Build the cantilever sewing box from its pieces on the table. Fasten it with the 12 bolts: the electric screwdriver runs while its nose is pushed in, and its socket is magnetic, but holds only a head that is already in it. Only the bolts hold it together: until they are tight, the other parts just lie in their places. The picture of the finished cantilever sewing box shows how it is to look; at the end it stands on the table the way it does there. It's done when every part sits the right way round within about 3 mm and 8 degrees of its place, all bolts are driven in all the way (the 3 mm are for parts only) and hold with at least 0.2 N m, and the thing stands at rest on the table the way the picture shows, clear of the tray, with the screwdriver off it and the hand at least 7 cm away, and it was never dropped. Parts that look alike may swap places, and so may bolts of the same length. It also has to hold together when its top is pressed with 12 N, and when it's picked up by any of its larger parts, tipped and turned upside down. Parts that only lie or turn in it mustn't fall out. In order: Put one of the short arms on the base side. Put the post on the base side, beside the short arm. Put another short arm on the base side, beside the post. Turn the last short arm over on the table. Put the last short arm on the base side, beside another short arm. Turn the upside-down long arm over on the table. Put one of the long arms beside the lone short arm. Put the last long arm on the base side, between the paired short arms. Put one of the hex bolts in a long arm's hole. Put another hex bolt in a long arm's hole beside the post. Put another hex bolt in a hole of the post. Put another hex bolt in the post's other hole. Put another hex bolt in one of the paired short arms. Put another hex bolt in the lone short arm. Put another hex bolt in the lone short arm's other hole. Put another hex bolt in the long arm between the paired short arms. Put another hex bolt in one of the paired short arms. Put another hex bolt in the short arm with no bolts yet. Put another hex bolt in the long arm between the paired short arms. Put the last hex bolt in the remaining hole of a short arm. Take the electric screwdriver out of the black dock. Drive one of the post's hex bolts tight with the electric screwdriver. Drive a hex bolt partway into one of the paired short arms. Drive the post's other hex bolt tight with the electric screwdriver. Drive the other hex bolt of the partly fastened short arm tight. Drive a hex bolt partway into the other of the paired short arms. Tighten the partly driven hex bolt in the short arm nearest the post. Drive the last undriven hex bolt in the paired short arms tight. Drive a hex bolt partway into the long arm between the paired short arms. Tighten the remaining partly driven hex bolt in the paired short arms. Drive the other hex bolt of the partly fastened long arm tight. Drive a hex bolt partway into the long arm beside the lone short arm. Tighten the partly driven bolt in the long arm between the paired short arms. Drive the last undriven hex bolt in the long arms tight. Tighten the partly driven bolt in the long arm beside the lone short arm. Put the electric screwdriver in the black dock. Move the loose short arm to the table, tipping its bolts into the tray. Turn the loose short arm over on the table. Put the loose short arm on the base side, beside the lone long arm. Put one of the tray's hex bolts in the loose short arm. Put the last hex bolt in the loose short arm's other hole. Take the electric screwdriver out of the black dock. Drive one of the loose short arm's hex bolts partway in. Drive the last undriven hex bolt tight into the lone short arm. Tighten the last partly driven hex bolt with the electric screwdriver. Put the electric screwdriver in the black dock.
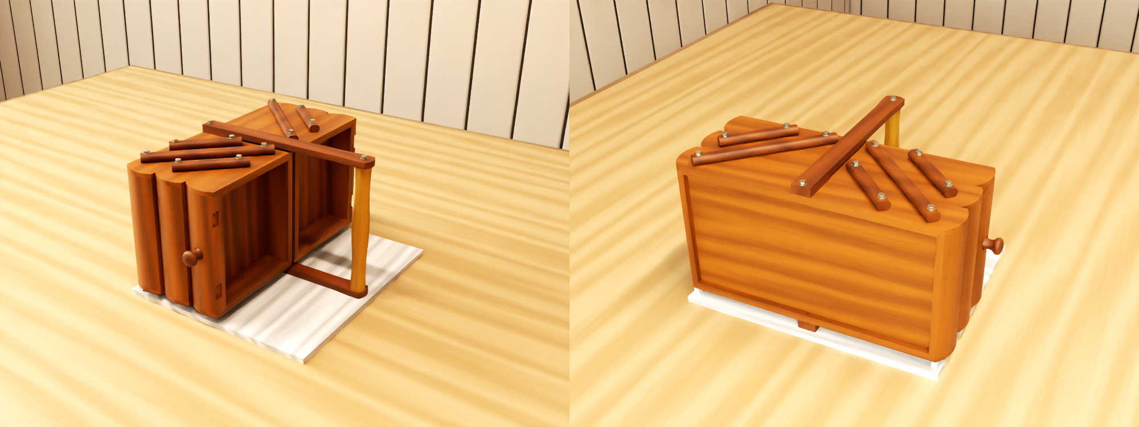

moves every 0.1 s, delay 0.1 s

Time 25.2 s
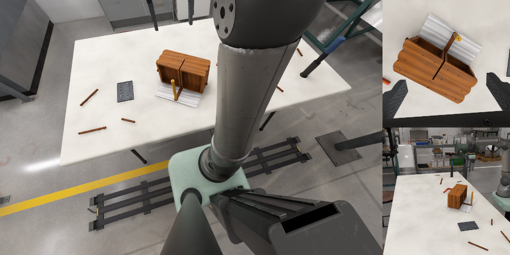C566 R485564378500600500404500472110e519515295

B500436500
B500433501
B500430501
B500429500
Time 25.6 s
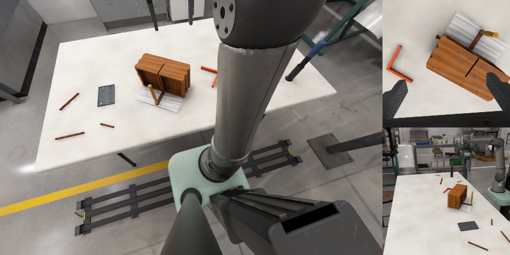C566 R485564378500600500404500472110e519515295

B500428500
B500428501
B500429501
B499429500
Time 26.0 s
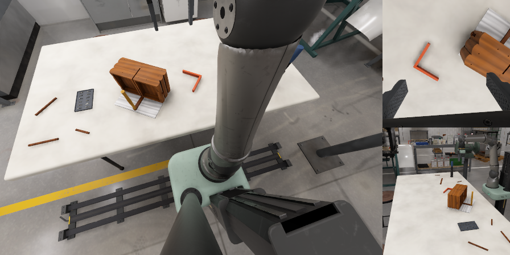C566 R485564378500600500404500472110e519515295

B499431500
B500433500
B500436500
B500439501
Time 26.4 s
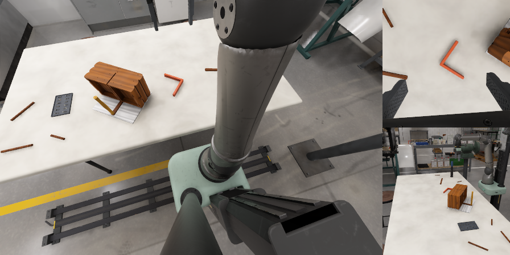C566 R485565378500600500404500472110e519515295

B500443501
B500447500
B499451500
B499456500
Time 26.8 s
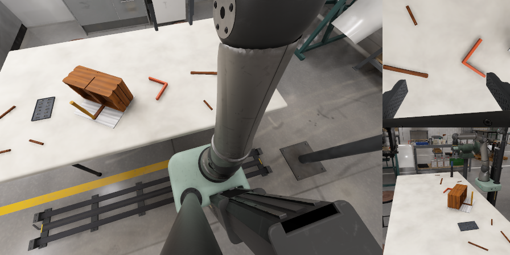C566 R485565378500600500404500472110e516515294

B500462500
B500468500
B500474500
B500480500
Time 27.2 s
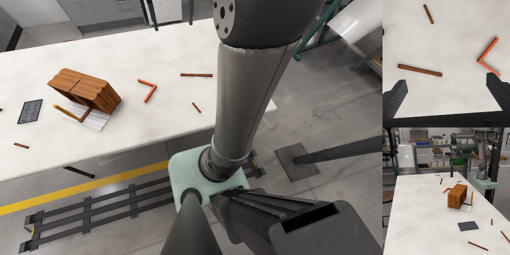C566 R485565378500600500404500472110e518515294

B500486500
B500493501
hold
hold
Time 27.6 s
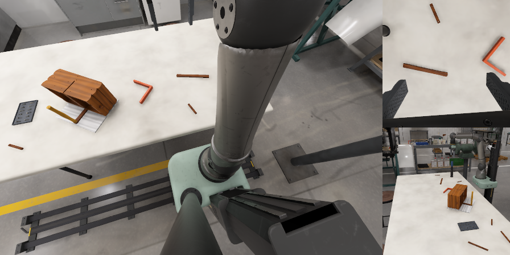C566 R485564378500600500404500472110e519515295

hold
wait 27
R501500501500500500460
R507502504500500500460
R513505507500501500460
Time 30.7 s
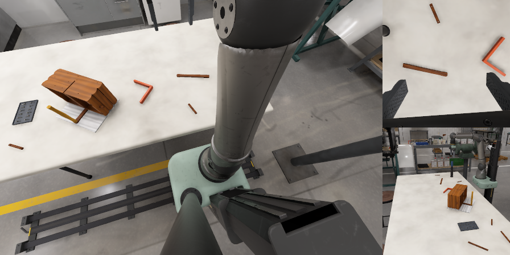C566 R486565378500600500404500472080e519515295

R520508511500502500476
R525510516500502500500
R531513521500503500500
R535517525500503500500
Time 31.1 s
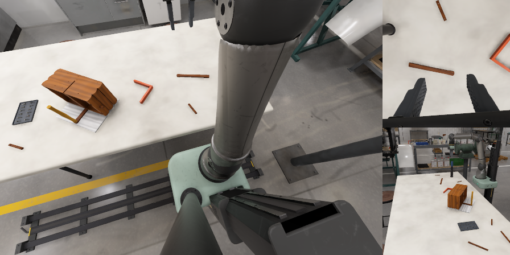C566 R495568384500600500403500475056e520516298

R538519525500503500500
R538520525500503500500
R537521524501503500500
R537522524501503500500
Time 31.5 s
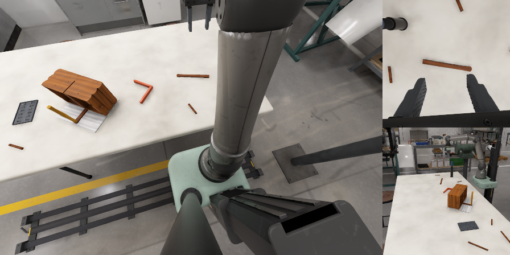C566 R513578396500600500402500480056e521519306

R536522524500503500500
R537524525500503499500
R537525524
R537524522501502500500
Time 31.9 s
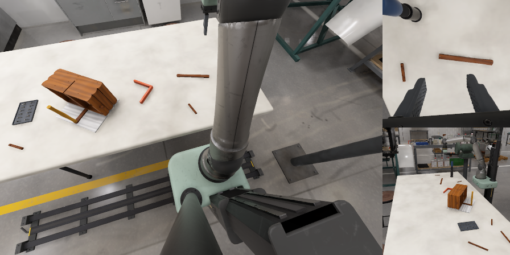C566 R529588407500600500401500484056e523523317

R536525521500503500500
R534526520500503500500
R533528521501503500500
R534529521501503500500
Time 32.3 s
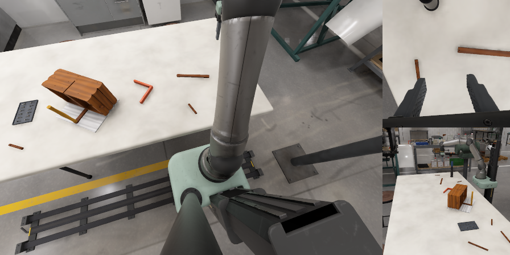C566 R545600416500600500401500488056e527530329

R532531520500503500500
R529533519
R527536517500502500500
R526538516501502500500
